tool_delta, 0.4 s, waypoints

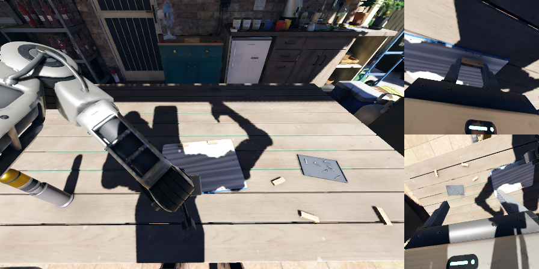R 294 44 156, 0 100 0, -100 0 2, 110. L -63 439 174, -5 93 37, -99 0 -12, 46. Base. Head 1 47. Camera 480, 0 73 68, 100 0 0

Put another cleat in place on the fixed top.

R500500500 L506500505500500501491 E500500
